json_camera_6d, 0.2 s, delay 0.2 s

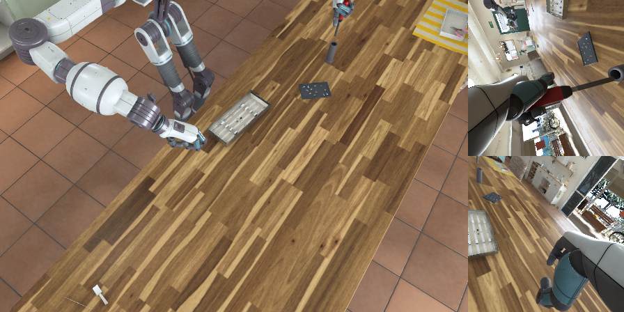R -169 -31 1400, 0 52 86, 100 7 -4, 17, tips 25 32 133, 26 85 135, 9 55 93. L 562 -648 1747, 78 61 12, 52 -75 42, 0, tips 84 -118 98, 32 -43 91, 8 -43 83. Base. Camera 1469, 0 -51 -86
{"right": {"position": [-0.169, -0.031, 1.400], "rotation": [0.083, -0.854, 0.514, 0.997, 0.070, -0.044], "gripper": 0.017, "thumb": [0.025, 0.032, 0.133], "index": [0.026, 0.085, 0.135], "middle": [0.009, 0.055, 0.093]}, "left": {"position": [0.562, -0.648, 1.747], "rotation": [-0.342, 0.264, 0.902, 0.518, -0.748, 0.415], "gripper": 0.000, "thumb": [0.084, -0.118, 0.098], "index": [0.032, -0.043, 0.091], "middle": [0.008, -0.043, 0.083]}, "base": [0.000, 0.000, 0.000]}

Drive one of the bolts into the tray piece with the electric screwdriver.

{"right": {"position": [-0.170, -0.031, 1.400], "rotation": [0.082, -0.854, 0.514, 0.997, 0.069, -0.045], "gripper": 0.017, "thumb": [0.025, 0.032, 0.133], "index": [0.026, 0.085, 0.135], "middle": [0.009, 0.054, 0.093]}, "left": {"position": [0.561, -0.648, 1.747], "rotation": [-0.347, 0.261, 0.901, 0.518, -0.748, 0.416], "gripper": 0.000, "thumb": [0.083, -0.117, 0.099], "index": [0.032, -0.044, 0.082], "middle": [0.008, -0.048, 0.073]}, "base": [0.000, 0.000, 0.000]}
